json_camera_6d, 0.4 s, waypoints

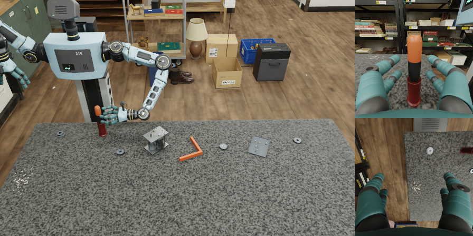R -794 -164 1411, 1 77 64, 100 -2 1, 112, tips 19 -66 131, 19 66 131, -19 66 131, -19 -66 131. L -405 -16 1604, -100 2 -1, -2 -63 77, 52, tips 19 34 131, 19 -34 131, -19 -34 131, -19 34 131. Base. Camera 1146, 0 -77 -63
{"right": {"position": [-0.794, -0.164, 1.411], "rotation": [-0.015, -0.637, 0.771, 1.000, -0.015, 0.007], "gripper": 0.112, "thumb": [0.019, -0.066, 0.131], "index": [0.019, 0.066, 0.131], "middle": [-0.019, 0.066, 0.131], "ring": [-0.019, -0.066, 0.131]}, "left": {"position": [-0.405, -0.016, 1.604], "rotation": [-0.005, -0.772, -0.635, -0.022, -0.635, 0.772], "gripper": 0.052, "thumb": [0.019, 0.034, 0.131], "index": [0.019, -0.034, 0.131], "middle": [-0.019, -0.034, 0.131], "ring": [-0.019, 0.034, 0.131]}, "base": [0.000, 0.000, 0.000]}

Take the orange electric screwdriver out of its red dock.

{"right": {"position": [-0.794, -0.164, 1.411], "rotation": [-0.015, -0.637, 0.771, 1.000, -0.016, 0.007], "gripper": 0.112, "thumb": [0.019, -0.066, 0.131], "index": [0.019, 0.066, 0.131], "middle": [-0.019, 0.066, 0.131], "ring": [-0.019, -0.066, 0.131]}, "left": {"position": [-0.425, -0.017, 1.607], "rotation": [-0.005, -0.772, -0.635, -0.022, -0.635, 0.772], "gripper": 0.051, "thumb": [0.019, 0.034, 0.131], "index": [0.019, -0.034, 0.131], "middle": [-0.019, -0.034, 0.131], "ring": [-0.019, 0.034, 0.131]}, "base": [0.000, 0.000, 0.000]}
